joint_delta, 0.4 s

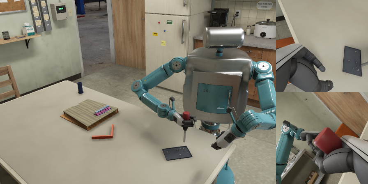R joints 21 57 -45 125 138 -10 0, 391 -66 201, -16 99 -2, 99 16 -6, 0, tips 35 65 102, 20 39 66, 6 39 65. L joints 65 12 -37 75 70 -99 34, 510 35 178, -66 -34 -68, -74 44 50, 14, tips 15 -26 124, 15 -68 125, 7 -44 74. Torso joints 268. Base. Camera 1512 1 899, -85 -31 -43, -33 94 -3

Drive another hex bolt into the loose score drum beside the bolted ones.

R494475424549466749477500t499501499i502509491m500508492 L500500500501500500500499t500500500i500500500m500500500
